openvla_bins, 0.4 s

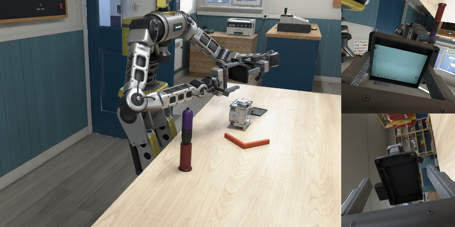R 278 -161 1505, 81 -29 50, 9 92 39, 94. L 308 -188 1558, -82 31 -48, 56 28 -78, 87. Base. Camera 1338, 3 -94 -33

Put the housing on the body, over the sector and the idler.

94 143 72 86 113 169 207 127 137 132 127 157 83 179 128 128 128
